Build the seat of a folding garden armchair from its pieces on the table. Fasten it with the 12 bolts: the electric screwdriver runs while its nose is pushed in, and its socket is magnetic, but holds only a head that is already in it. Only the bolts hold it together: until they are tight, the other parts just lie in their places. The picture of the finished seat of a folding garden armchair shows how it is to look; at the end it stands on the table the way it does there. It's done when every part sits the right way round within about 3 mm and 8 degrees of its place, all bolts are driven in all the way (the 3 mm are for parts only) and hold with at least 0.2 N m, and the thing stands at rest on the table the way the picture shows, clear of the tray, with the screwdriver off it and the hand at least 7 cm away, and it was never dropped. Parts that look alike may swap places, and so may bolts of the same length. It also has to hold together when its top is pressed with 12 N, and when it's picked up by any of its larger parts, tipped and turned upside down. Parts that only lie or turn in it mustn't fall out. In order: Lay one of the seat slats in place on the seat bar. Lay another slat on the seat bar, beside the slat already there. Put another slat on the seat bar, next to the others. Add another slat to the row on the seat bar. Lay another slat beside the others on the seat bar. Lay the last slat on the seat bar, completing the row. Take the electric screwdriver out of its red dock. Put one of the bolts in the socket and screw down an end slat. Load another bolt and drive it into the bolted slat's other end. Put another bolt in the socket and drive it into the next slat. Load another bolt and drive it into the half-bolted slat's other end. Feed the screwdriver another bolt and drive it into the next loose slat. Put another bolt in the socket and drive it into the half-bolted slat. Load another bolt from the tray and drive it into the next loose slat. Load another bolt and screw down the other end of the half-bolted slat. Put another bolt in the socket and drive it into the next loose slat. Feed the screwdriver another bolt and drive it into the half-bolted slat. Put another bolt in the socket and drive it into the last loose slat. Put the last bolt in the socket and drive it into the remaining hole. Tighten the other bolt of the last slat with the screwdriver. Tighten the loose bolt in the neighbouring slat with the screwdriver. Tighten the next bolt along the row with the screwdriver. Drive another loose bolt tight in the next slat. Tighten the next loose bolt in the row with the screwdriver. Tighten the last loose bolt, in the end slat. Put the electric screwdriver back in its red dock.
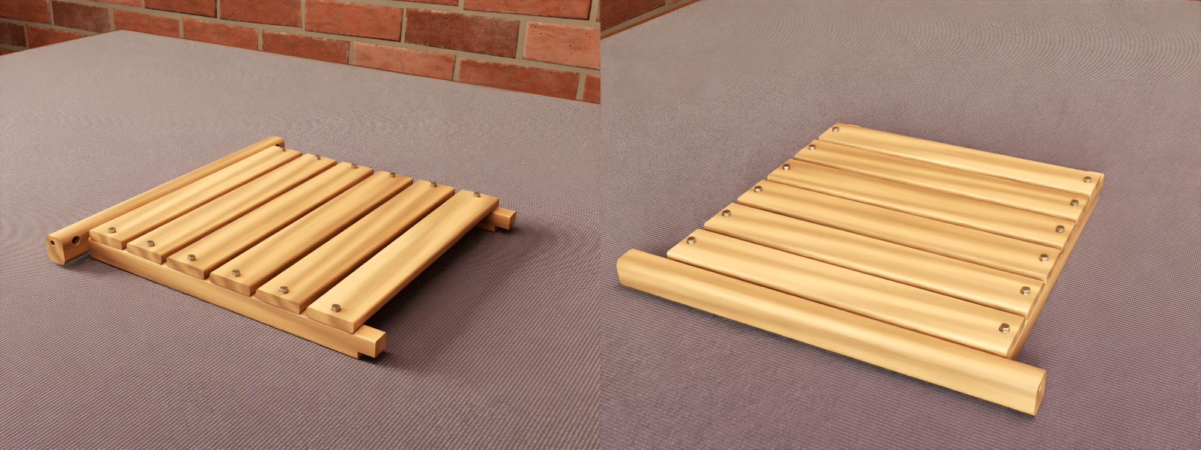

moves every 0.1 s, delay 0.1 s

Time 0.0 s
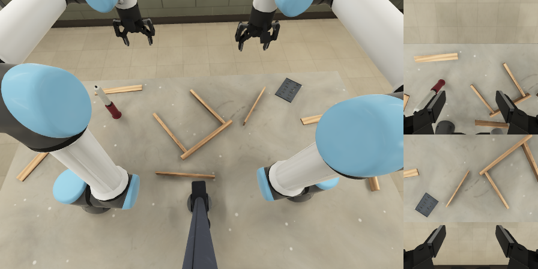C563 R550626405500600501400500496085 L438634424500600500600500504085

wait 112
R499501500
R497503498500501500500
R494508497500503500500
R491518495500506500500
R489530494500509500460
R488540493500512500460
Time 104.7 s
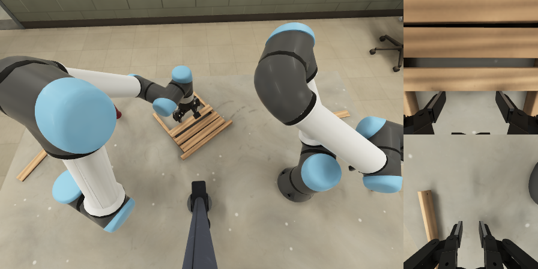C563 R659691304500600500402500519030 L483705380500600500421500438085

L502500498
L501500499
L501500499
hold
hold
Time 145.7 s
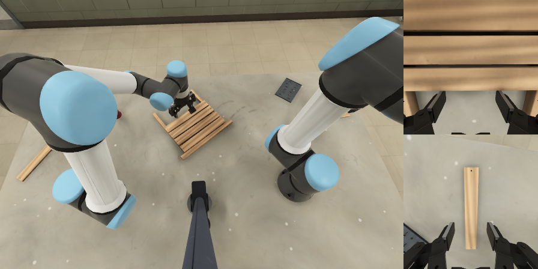C563 R664688379501600501519500402058 L478705386500600500421500438085

R498530498 L497487503
R499532499500500500500 L494480502500499500500
R499528499 L489475500
R499521499 L481472496500497500500
R499513500 L471474491500493500500
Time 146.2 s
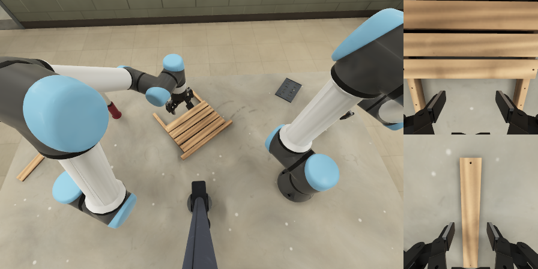C563 R664702378500600500519500402058 L475697387500600500422500438085

R500508501 L462479487500488500500
R500505500500500500500 L457484484499485501500
R500504500500500500460 L454487483499483501500
R500501500500500500460 L453489482499482501500
R500500500500500500460 L453491482499481501500
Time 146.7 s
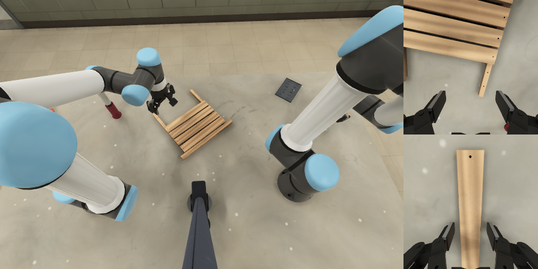C563 R664707378500600500519500402058 L454686381501600500438501422085

R500500500500500500462 L452492483499481501500
R500500500 L452492483500482501473
L452493482500482501500
L452494481499481501500
L451495481499481501500
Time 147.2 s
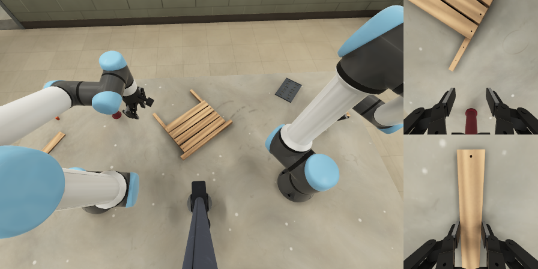C563 R664707378499600500519500402037 L428681372501600501468501405057

L452495482499482501500
L452496482499482501500
L451497482499481501500
L452498482499481501500
L452498482499481501500
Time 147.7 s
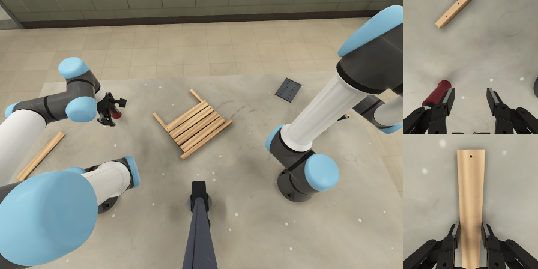C563 R664707378499600500519500402037 L402679362501600501503501400058

L452498481499481501500
L451498482499482502500
L450499482499482502500
L451500482499482501500
L451501482499481500500
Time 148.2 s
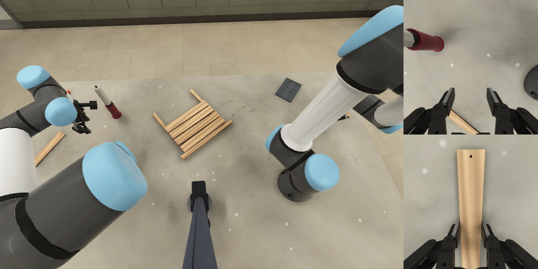C563 R664707378499600500519500402037 L378678353501600501534500406058

L451502482499481501500
L451503482499481501500
L452504482499481501500
L451505481499481501500
L451506482499482501500
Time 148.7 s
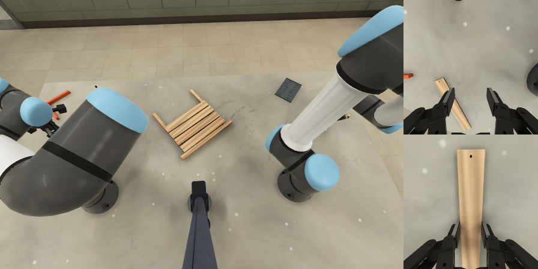C563 R664707378499600500519500402037 L349679343501600500567499426058

L451507483500482501500
L453510483500483501500
L456514483499486501500
L463514486499490501500
L474512491500495501500
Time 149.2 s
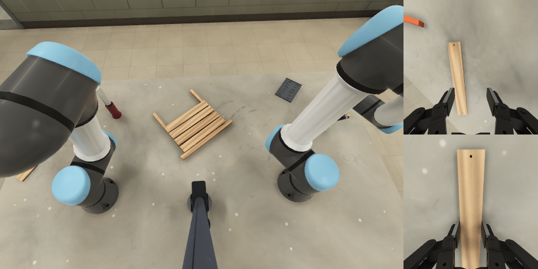C563 R664707378499600500519500402037 L324684334501600500586499450058

L484509495500498502500
hold
hold
L499500500
hold
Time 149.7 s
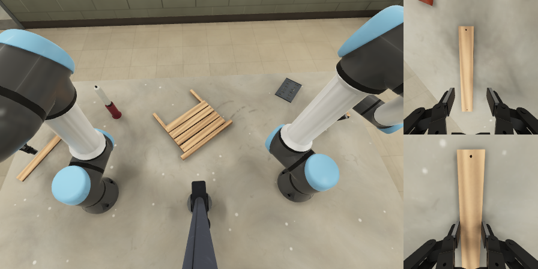C563 R664707378499600500519500402037 L316687332500600500589500454058

L500500500
hold
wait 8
R500497500
R500492500
R499484500
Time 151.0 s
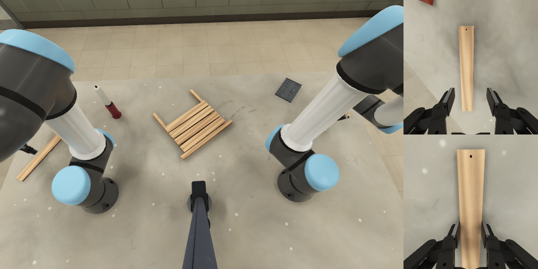C563 R664707378499600500519500402037 L316687332500600500589500454058

R497476500
R491471501
R480471502
R468475503500498500500
R459480504500497500500
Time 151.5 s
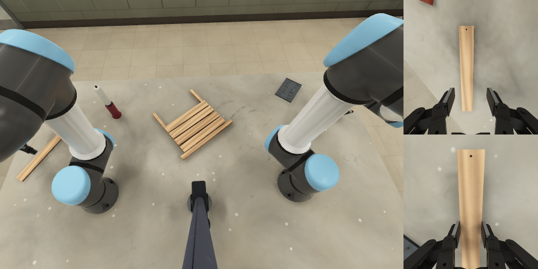C563 R659694379500600501519501402037 L316687332500600500589500454058

R454484504499497501500
R451487504499497501500
R450490505500496501500
R450492504500496501500
R449493504500496501500
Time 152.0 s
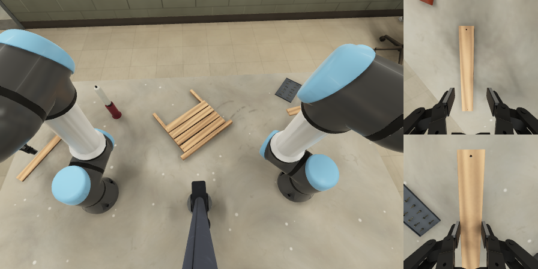C563 R634686382501600500524500403037 L316688332500600500589500454058

R449494504500496501500
R450496504500496501500
R449496505500496501500
R449496505500496501500
R449497504500496501500
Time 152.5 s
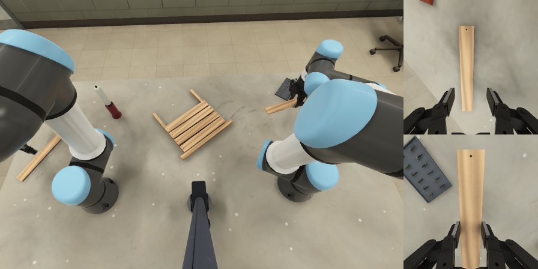C563 R607683384501600500532500405037 L316687332500600500589500454058

R450498504500496501500
R449498505500496502500
R448498505500496502500
R448499504501496501500
R448499504501496501500
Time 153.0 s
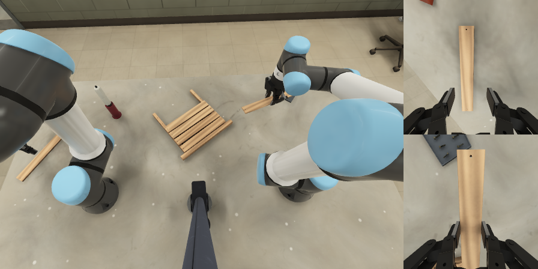C563 R579681387501600500539499408037 L316687332500600500589500454058

R449499504500495501500
R449500505500496501500
R448501505500496502500
R448501505500496502500
R448502504500496501500
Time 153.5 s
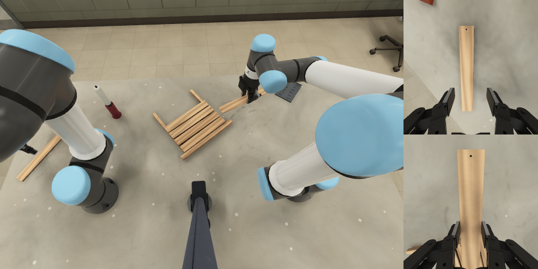C563 R551681389501600500546500411037 L316687332500600500589500454058

R448502504500496501500
R449502505500496501500
R448503506500496501500
R448504506501496501500
R448505506501496501500
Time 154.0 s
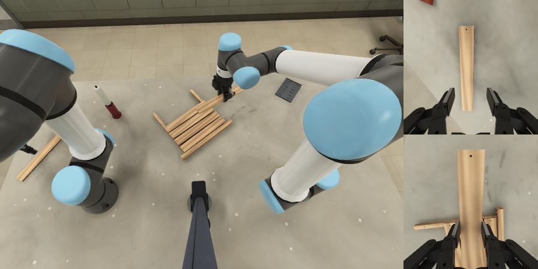C563 R526681392501600500551499414037 L316687332500600500589500454058

R448506505500496502500
R449507505500496502500
R449508505500496501500
R450510505500496501500
R451513505500496501500
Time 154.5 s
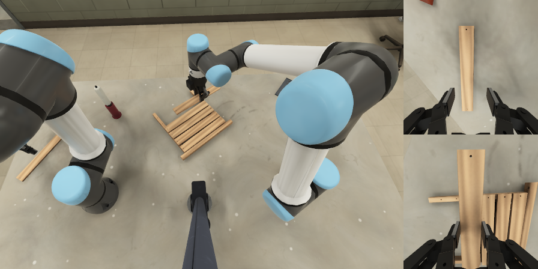C563 R495684395501600500558500419037 L316687332500600500589500454058

R454516505
R463519504501498501500
R474520502
R486519502
R494516501
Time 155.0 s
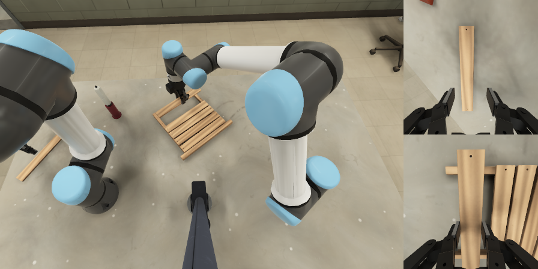C563 R474692397500600500562500422037 L316687332500600500589500454058

R499511501
R500506500
hold
hold
hold
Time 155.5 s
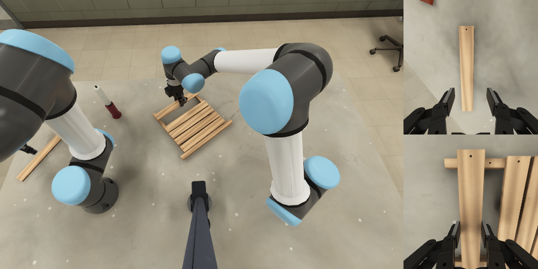C563 R473697397500600501562501422037 L316688332500600500589500454058

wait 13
R501500500
R501502499
R502504497
R503507495
R504508495500500501500
R504507495
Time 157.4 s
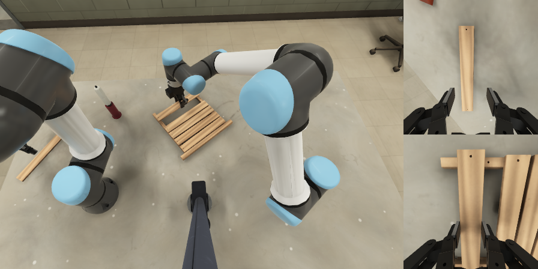C563 R473699397500600501562501422037 L316688332500600500589500454058

R503505497
R502503498
R501502498
R501501498
R501501499
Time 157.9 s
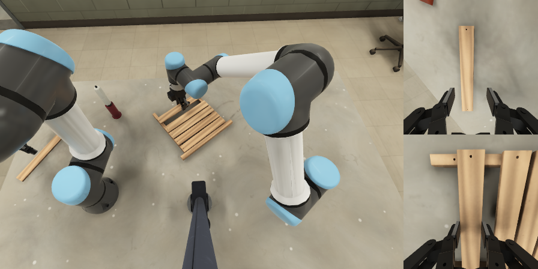C563 R475702394499600501562501422037 L316688332500600500589500454058

R501501500
R500501500500500500515
R500500499500500500508
R500500499
hold
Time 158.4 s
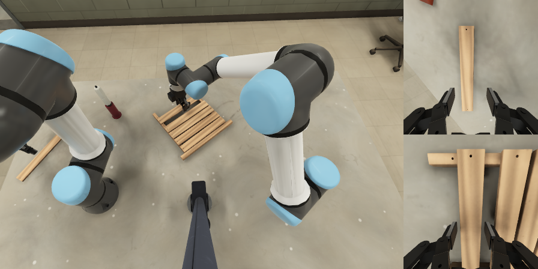C563 R475702394499600501562501422048 L316688332500600500589500454058

hold
R500499500
R500498500
R500494500500501500500
R499491501500503500500
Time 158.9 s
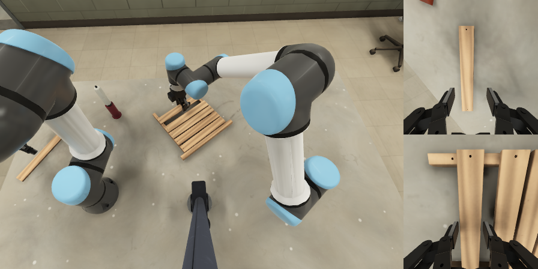C563 R475702394499600501562501422045 L316688332500600500589500454058

R498492502500511500500
R497495502499519500500
R495497503499526500500
R495499504500529500500
R494500504500531500500
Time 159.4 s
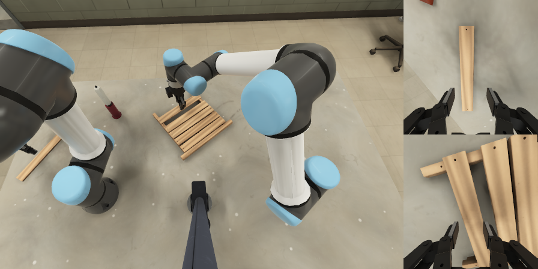C563 R474699395499600500539501408045 L316687332500600500589500454058

R494501503500531500540
R495501503500531499500
R495501504500531499500
R494502504500531500500
R495503504500531500500
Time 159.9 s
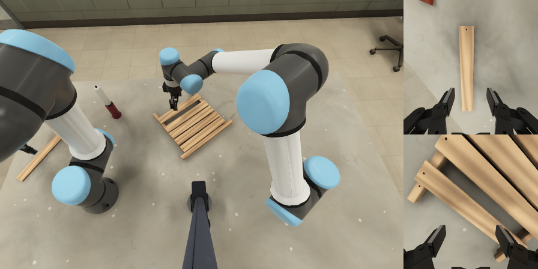C563 R470699397500600500475500403085 L316687332500600500589500454058

R495503504500531500500
R495503504500530500500
R495504503500527500500
R496505502500523501500
R498507501500515501500
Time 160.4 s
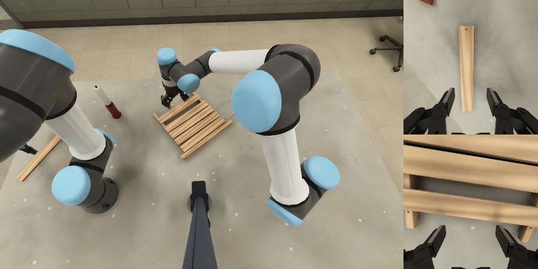C563 R468701399500600500431500427085 L316687332500600500589500454058

R500509499500506500500
R502508498500502500500
R502505498
R502502498
R502501497
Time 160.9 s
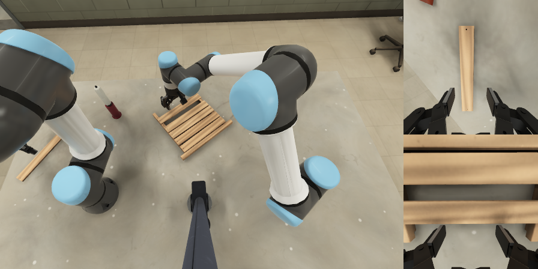C563 R468705399499600500421499438085 L316688332500600500589500454058

R502500497
R503500497
R503500497
R502500497
R502500497
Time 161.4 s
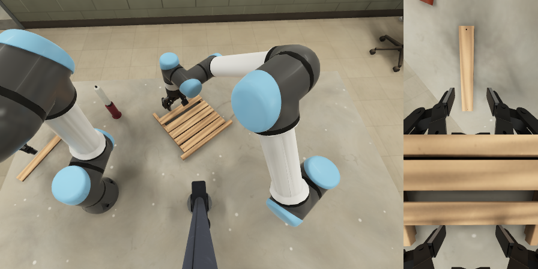C563 R469705397499600500421499438085 L316688332500600500589500454058

R502500497
R502500498
R501500498
hold
hold
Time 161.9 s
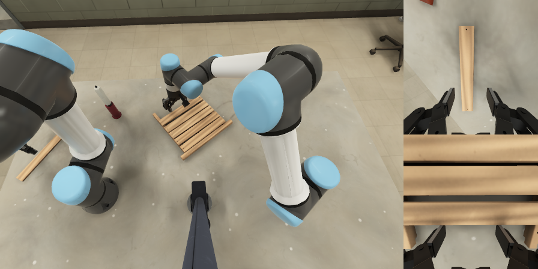C563 R470705396499600500422499438085 L316688332500600500589500454058

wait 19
R501500500
hold
R500500499
R500500499
R501500499
R501500499
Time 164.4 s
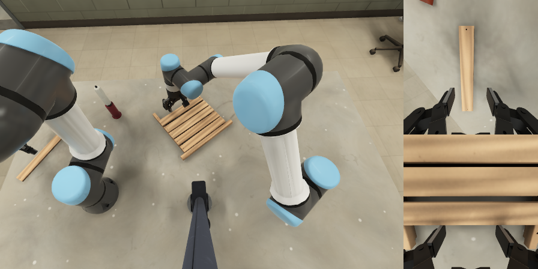C563 R470705395499600500422499438085 L316688332500600500589500454058

hold
R500500499
hold
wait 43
R500499500 L499502500
R500498501 L497507499
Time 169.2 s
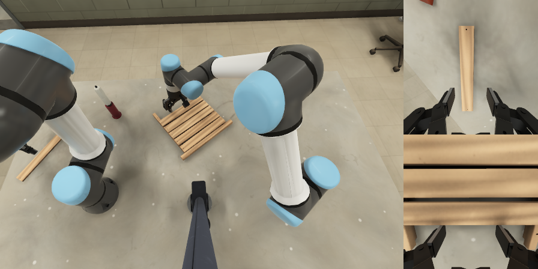C563 R470705395499600500422499438085 L316688332500600500589500454058

R499495502 L495514498
R498489503 L492521498
R500482504 L492526498
R505475505 L495528499501500500500
R514473506500499500500 L498525499
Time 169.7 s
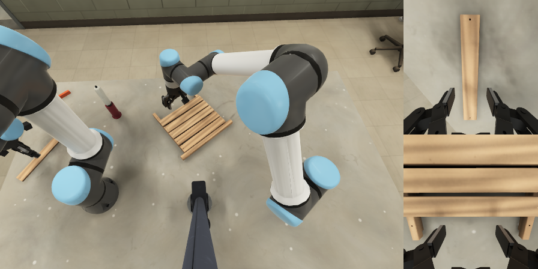C563 R471699396499600500422499438085 L313698331501600500589499454058

R525474508 L499519499
R536479510499499499500 L499514500
R542483511500498499500 L500510500
R545487510500497500500 L500507500
R547489511 L500504500
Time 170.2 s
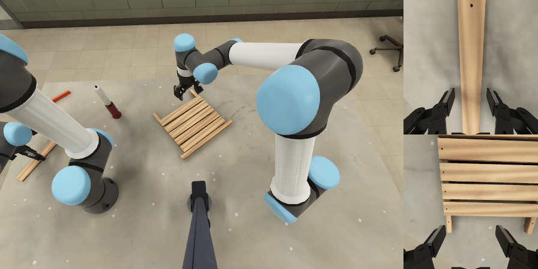C563 R488687401499600501423500436085 L312707331501600501589500454058

R547492512499498499500 L500502500500500500460
R547494512500497499500 L500501500500500500460
R548496512500497499460 L500500500500500500460
R548496512500498499460 L500500500500500500490
R549496512500498499460 L500499500499500500490
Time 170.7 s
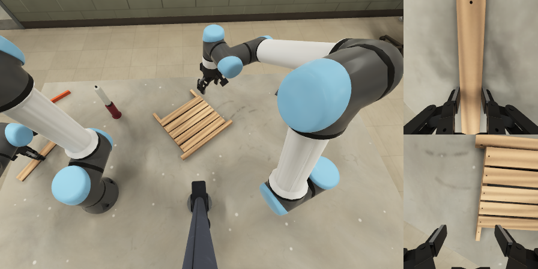C563 R514683407499600500427499432069 L312707331501600501589500454037

R548497512500498499460 L500500500499500500490
R548498512500498499467
R548499512500498499500 L500500500
R547499511500497499500
R548500511
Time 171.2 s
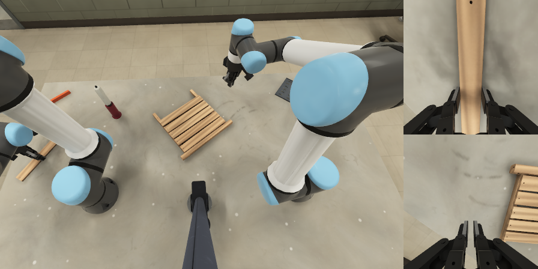C563 R538682412499600501429500430009 L312707331501600500589499454037

R548501512500498499500
R548502512500497500500
R548502512500497500500
R548503512500498499500
R548504512500498499500
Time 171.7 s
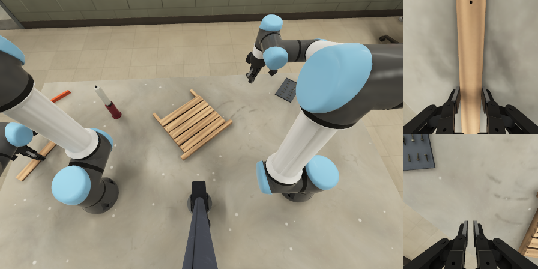C563 R567682419499600501433500426009 L312707331501600500589499454037

R548505511500498499500
R547506511500498499500
R548507512500498499500
R547508512500497499500
R547511511500497499500
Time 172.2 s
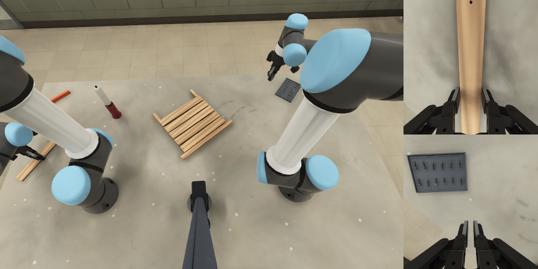C563 R594685425499600500436500423009 L312707331501600500589499454037

R544513510
R540515510501499499500
R533515509
R524513506500499500500
R514509503
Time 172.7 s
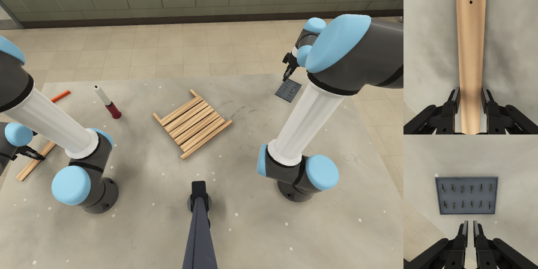C563 R615693429500600501439500421009 L312707331501600500589499454037

hold
R501501501
hold
hold
hold
hold
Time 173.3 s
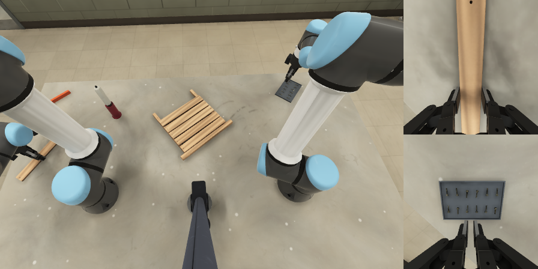C563 R618695430500600501439500421009 L312707331501600500589499454037

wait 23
L500499500
L500494500
L500488500
L500479501
L502471501
L503462501
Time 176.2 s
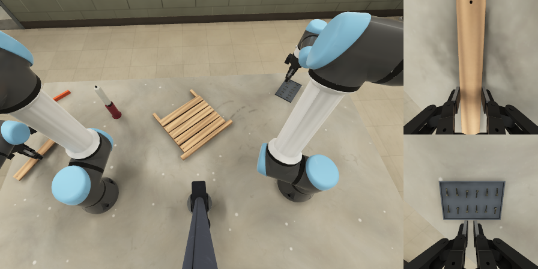C563 R618694430500600501439500421009 L312702331500600500589500454037

L506456503500501500500
L509453505
L512452506500502499500
L515453507500503498500
L518453509500503499500
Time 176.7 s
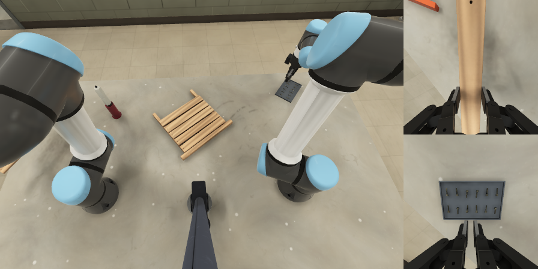C563 R618695430500600501439500421009 L316679332499600500588501453037

L521455510500503499500
L523458511500503499500
L526459513500503498500
L529461515500503498500
L531464517500503499500
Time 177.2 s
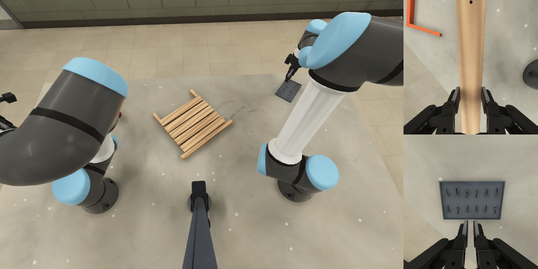C563 R618695430500600501439500421009 L328655338499600500585501448037

L533467518500503499500
L535470518500503499500
L537472519500503499500
L539475520500503499500
L540478521500503498500
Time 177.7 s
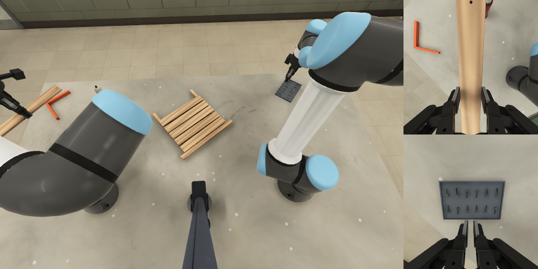C563 R618695430500600500439500421009 L347637347499600500582501443037

L541481522500503498500
L542484522501503499500
L544487523501503499500
L544489523500503499500
L544492523500503499500
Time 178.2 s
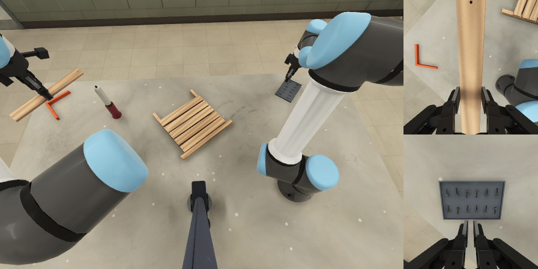C563 R618695430500600500439500421009 L370627358499600500579501439037

L545495523501503499500
L545498524501503499500
L546501524500503499500
L545505524500503498500
L545508524501503498500
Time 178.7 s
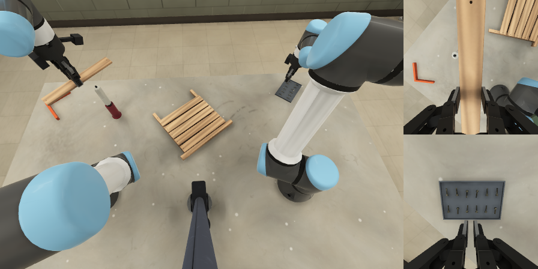C563 R618695430500600500439500421009 L394625370499600499576500435037

L544511523501503499500
L544513523
L544517523500503499500
L543520523500503499500
L541523521501503499500
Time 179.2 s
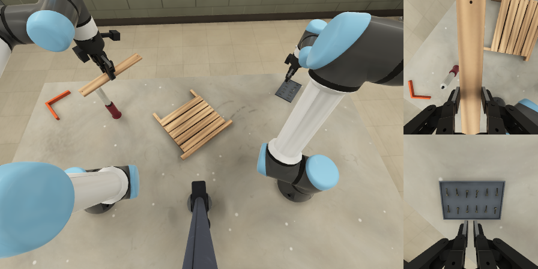C563 R618694430500600500439500421009 L418631381499600499573500431037

L540526520501503499500
L538529519501503499500
L536532518501503499500
L534536517501503499500
L532538516501503499500
